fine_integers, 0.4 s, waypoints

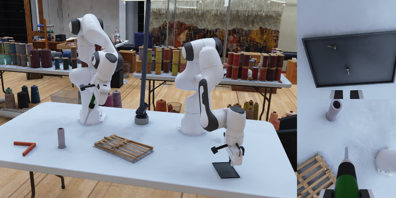R 409 -179 283, -15 -42 -89, -77 -52 37, 32. L 537 593 55, 0 0 -100, -97 -23 0, 9. Camera 1976 465 808, -93 -20 -30, -21 98 2
40872,-17946,28318,24011,-11938,790,3243,53696,59269,5464,24655,-19456,-19,917

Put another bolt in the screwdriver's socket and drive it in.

40885,-17916,28407,23998,-11932,779,35,53593,59310,5002,24981,-19048,-22,958
